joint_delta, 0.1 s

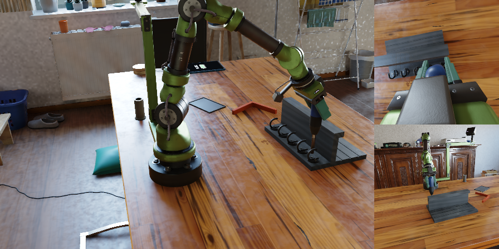R joints 27 8 15 117 9 29 -39, 448 -71 941, 53 4 -85, 9 -100 2, 40. Camera -171 -1057 1447, 18 88 -44, 97 -22 -4

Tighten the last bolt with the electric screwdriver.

R499481494474479551498460
